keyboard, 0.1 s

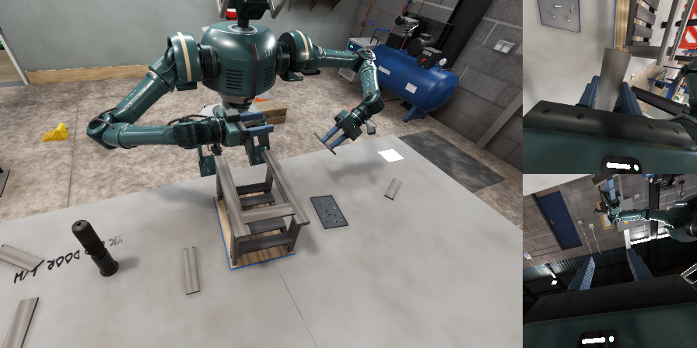R 45 372 603, 91 0 42, -42 0 91, 58. L 308 536 758, -65 70 -29, -72 -69 -3, 37. Base. Camera 735, 7 69 72, 99 -10 0

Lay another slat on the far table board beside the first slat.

R> d1 L> a14 r10 s9 i5 q5 j6 x6
